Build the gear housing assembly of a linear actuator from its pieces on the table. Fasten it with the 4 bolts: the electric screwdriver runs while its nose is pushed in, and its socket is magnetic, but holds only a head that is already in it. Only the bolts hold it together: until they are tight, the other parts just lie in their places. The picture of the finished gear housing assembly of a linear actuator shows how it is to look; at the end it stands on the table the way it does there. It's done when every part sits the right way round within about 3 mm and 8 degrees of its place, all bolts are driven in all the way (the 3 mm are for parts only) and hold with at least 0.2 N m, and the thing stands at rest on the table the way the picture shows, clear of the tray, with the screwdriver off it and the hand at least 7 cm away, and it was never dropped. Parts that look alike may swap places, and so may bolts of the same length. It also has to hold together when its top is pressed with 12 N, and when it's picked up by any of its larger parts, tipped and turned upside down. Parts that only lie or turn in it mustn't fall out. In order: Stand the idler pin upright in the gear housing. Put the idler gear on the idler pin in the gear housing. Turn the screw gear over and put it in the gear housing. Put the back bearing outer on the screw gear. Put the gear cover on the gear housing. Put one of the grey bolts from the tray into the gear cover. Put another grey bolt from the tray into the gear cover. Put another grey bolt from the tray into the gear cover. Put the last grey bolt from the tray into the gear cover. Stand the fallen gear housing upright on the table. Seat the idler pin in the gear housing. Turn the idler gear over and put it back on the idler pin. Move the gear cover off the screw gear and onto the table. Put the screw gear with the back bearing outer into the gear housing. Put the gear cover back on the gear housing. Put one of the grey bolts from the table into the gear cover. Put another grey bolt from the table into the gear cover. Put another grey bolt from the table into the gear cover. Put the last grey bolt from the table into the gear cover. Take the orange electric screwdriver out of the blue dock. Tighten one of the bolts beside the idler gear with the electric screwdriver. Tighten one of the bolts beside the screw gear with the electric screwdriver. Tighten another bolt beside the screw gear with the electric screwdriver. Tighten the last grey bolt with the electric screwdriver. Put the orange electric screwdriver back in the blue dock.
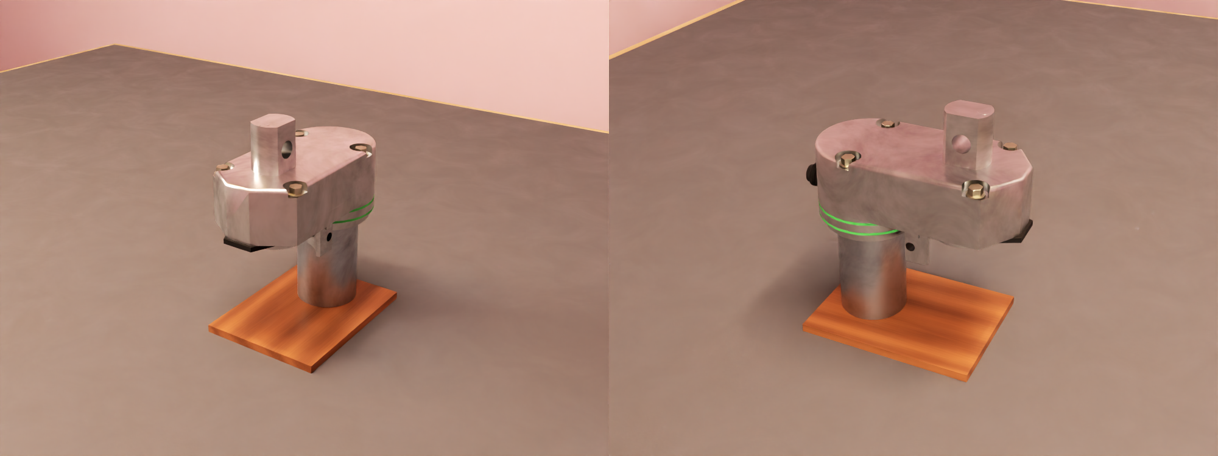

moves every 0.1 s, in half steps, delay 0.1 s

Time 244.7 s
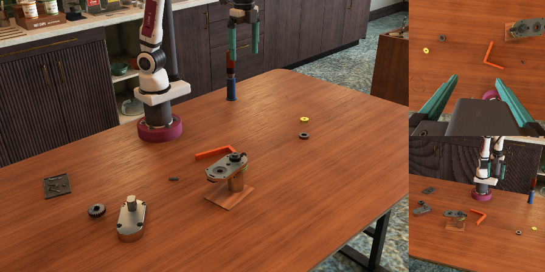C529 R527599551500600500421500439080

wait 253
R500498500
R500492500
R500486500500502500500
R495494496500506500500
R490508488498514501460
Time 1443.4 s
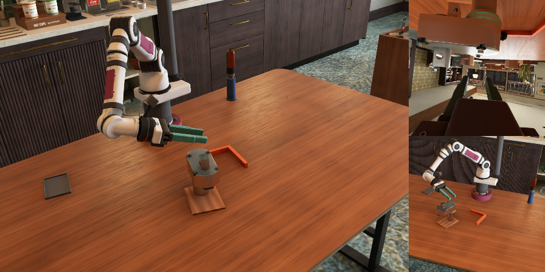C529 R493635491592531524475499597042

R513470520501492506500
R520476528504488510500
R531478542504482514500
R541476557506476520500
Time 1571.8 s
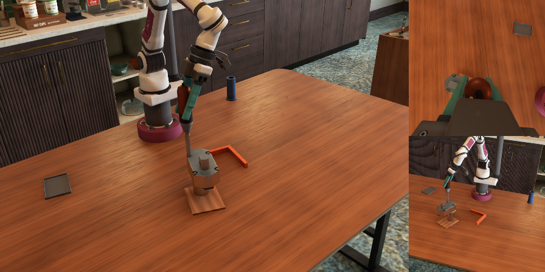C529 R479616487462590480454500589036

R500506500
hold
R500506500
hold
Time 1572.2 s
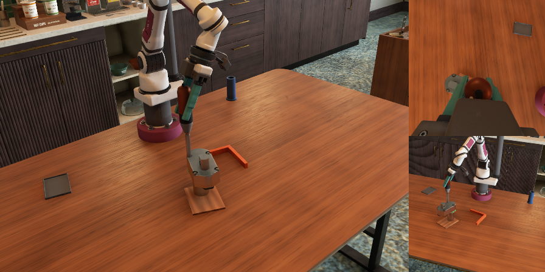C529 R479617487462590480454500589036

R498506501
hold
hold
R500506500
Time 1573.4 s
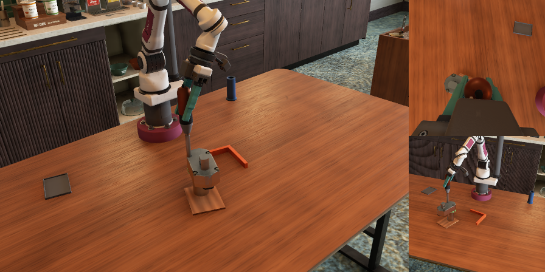C529 R479617487462590480454500589036

hold
hold
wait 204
R500504500
R498494501
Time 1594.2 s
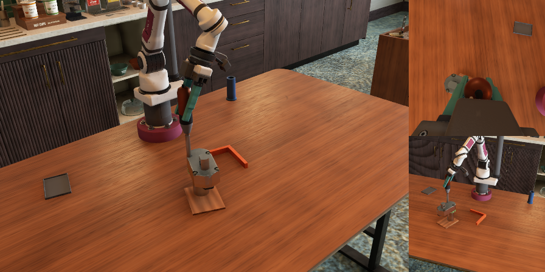C529 R479617487462590480454500589036

R498476501
R498450501
R500422500
R503410501
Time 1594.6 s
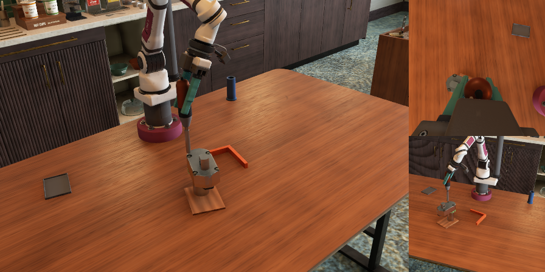C529 R479610487462590480453500589036

R508406502500500500500
R520422506
R532444510500498500500
R538466516500496500500
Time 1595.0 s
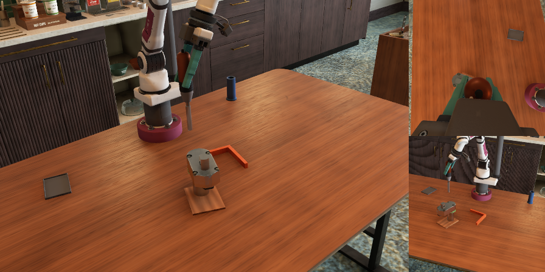C529 R481594488463591480453500588036

R538480516501496497500
R536488515501496497500
R534494516501496497500
R538498519499496498500
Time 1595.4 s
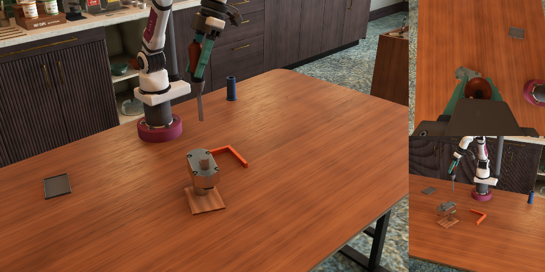C529 R490589491464591480451500587036

R546502525501494497500
R567506538502492499500
R582510552502492496500
R586512562502490496500
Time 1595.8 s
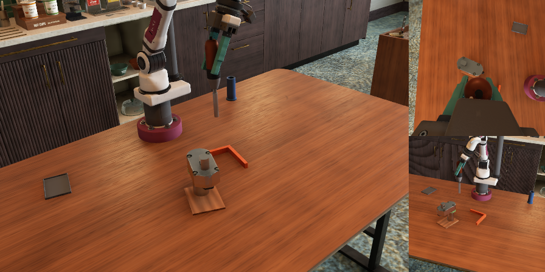C529 R501590498466591478447500585036

R585512567502488496500
R582512571502490496500
R579512573502490496500
R575512578502490496500
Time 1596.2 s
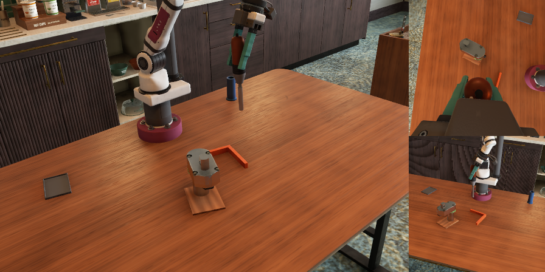C529 R519593512469592477441501581036

R572512585503488498500
R566512591503490498500
R558512593503490498500
R555510595503490498500
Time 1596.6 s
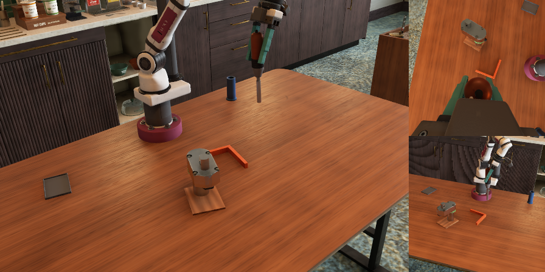C529 R533596530472593475435501576036

R550510599503490498500
R544510600503490498500
R538510601504488500500
R533514605503488501500
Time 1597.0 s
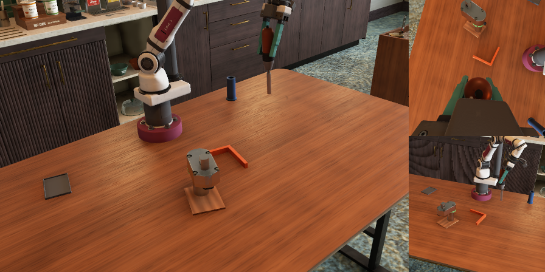C529 R543598550475593474429500570036

R529516607503490501500
R523514608503490501500
R516510608503490501500
R509510608502490499500
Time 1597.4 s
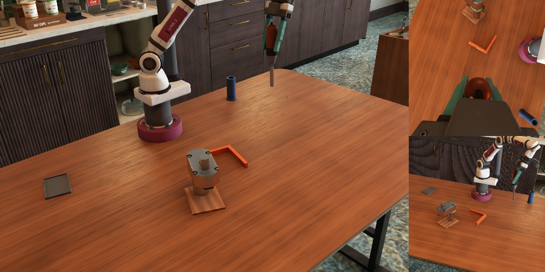C529 R549601572476593473424499564036

R502512609502490499500
R497512608501490502500
R493512609501490502500
R485512608501490502500
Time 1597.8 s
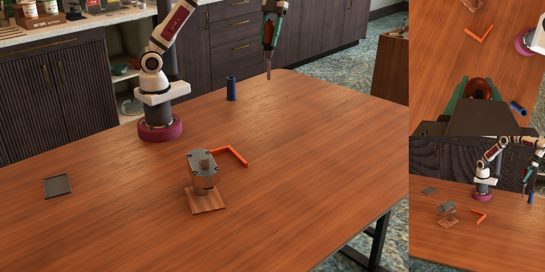C529 R549604594478593471419499559036

R478510608501490502500
R471510608499490503500
R467512606499490503500
R462512604499490503500
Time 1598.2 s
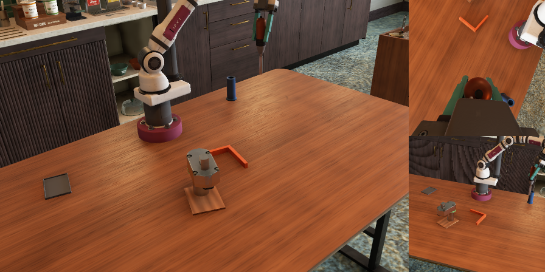C529 R544606617479592468415499552036

R457510600499490503500
R452510596498488501500
R449512588498490501500
R450512579498492501500
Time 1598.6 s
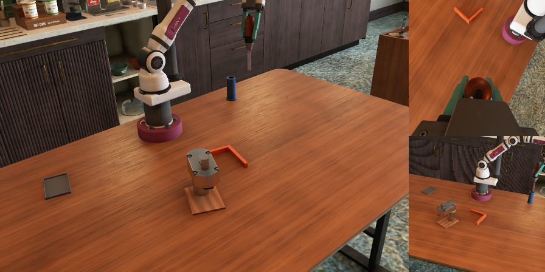C529 R537609635480591465411499546036

R453512567499492503500
R460516556499492503500
R467520545500494500500
R471524532
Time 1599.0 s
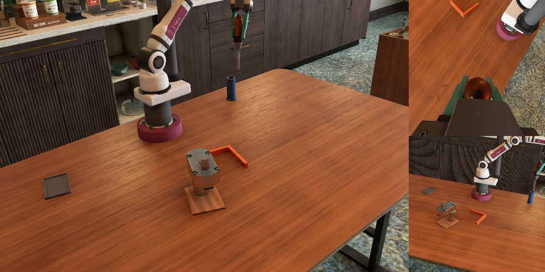C529 R527612649482591462408499540036

R474528523500498500500
R477538519498498501500
R480546517498496501500
R486550511
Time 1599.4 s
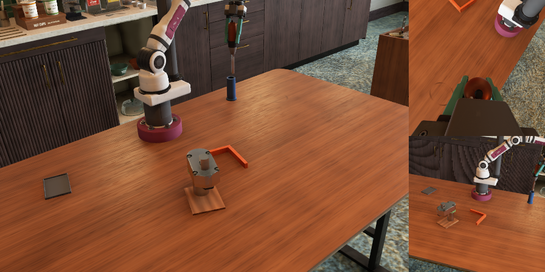C529 R522618655483590460408499538036

R493548507
R498550504
R501554502
R503556501
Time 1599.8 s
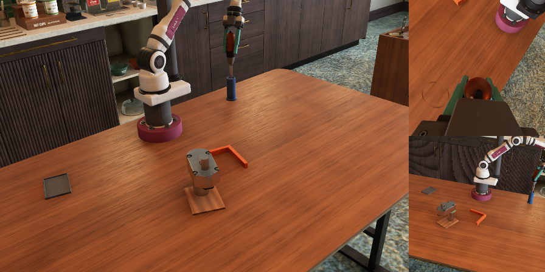C529 R520631657483590460407499537036

R500554500
R498548501
R498540501
R500526500
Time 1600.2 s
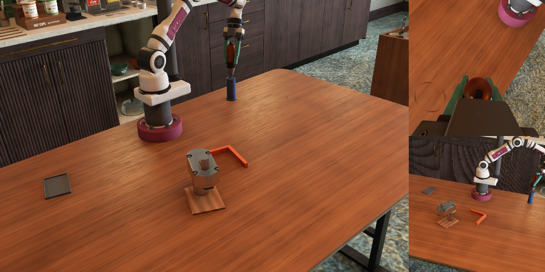C529 R520642657483590460407499537036

R502514499
R503508501
R500506500
R500504500
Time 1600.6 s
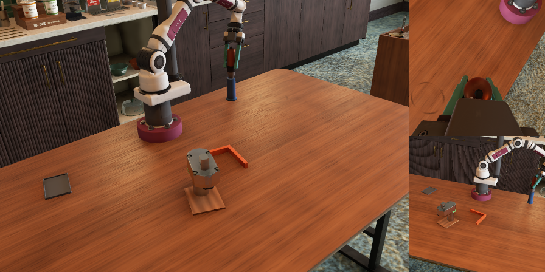C529 R520646657483590460407499537036

R500504500
R500506500
R500506500
hold
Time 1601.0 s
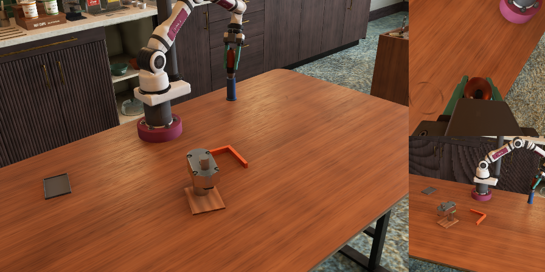C529 R520647657483590460407498537036

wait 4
R502500499
hold
hold
R502502499499500498524
hold
hold
hold
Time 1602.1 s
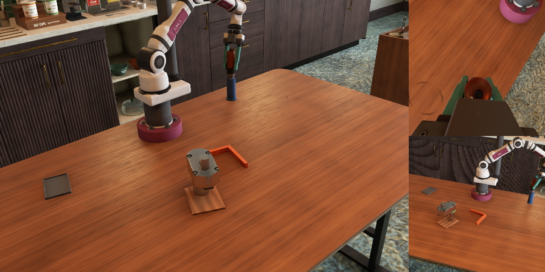C529 R520648657483590460407498537037

hold
hold
R500494500
R499486503
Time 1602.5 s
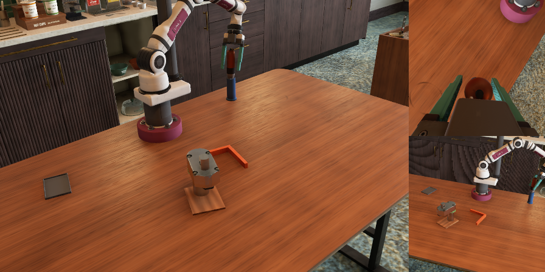C529 R520648657483590460407499537060

R504470510
R506448517
R509432522
R510422524
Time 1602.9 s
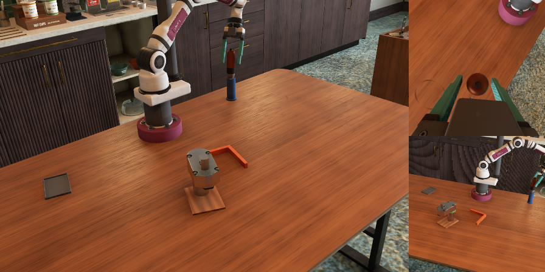C529 R521639659483590460407499537060

R509424522
R506436517
R503454512
R501470509
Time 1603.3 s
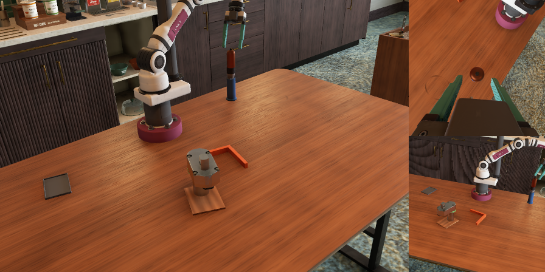C529 R522626663483590460407499537060

R500486504
R501494502500500500500
hold
hold
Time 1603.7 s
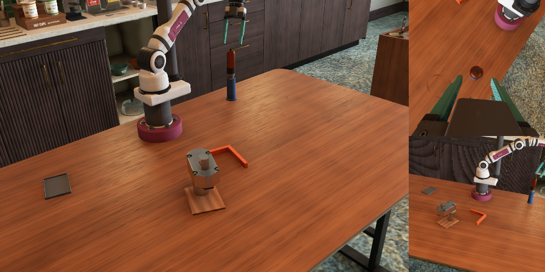C529 R523622665483590460407499537060

hold
hold
hold
hold
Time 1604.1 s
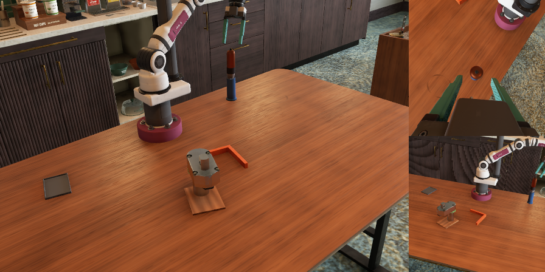C529 R523622665483590460407499537060

hold
hold
hold
hold
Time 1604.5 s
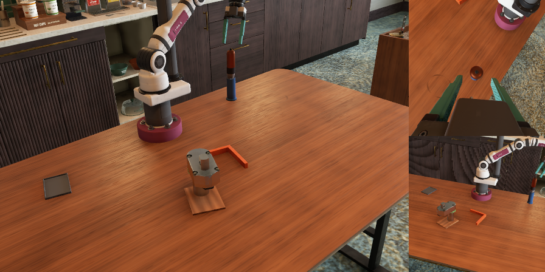C529 R523622665483590460407499537060

done
